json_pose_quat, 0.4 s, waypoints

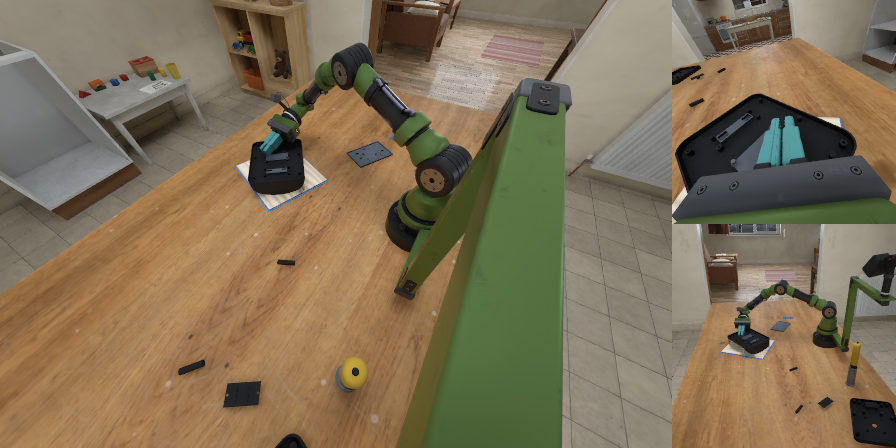R 528 -2 81, 12 93 -34, 99 -13 0, 6. Camera 16 436 537, 29 -51 -81, -87 -49 0
{"arm": {"position": [0.528, -0.002, 0.081], "rotation": [0.378, -0.615, -0.541, -0.432], "gripper": 0.006}}

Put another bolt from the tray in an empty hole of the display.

{"arm": {"gripper": 0.021}}
